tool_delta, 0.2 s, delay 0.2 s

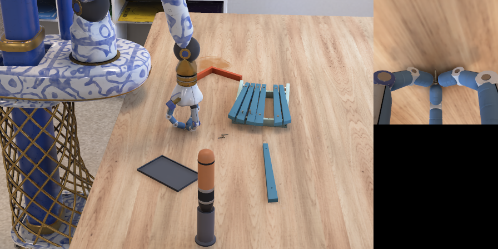R 0 903 1622, 0 100 0, -49 0 87, 9, tips 0 -13 132, 11 6 133, -10 6 132. Base. Camera 903, 0 48 88, 100 0 0

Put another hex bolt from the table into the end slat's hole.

R500500501500500500495t500503500i497498500m502498500 B500500500
